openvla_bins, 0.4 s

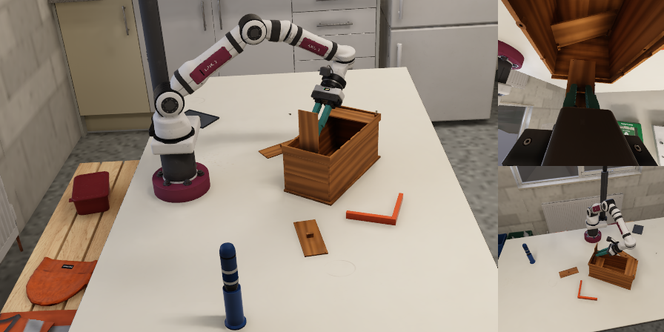R 174 -91 1736, -39 90 -21, 81 23 -54, 17. Camera 975, -8 -87 -49

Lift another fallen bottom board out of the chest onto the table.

127 133 127 130 130 129 26
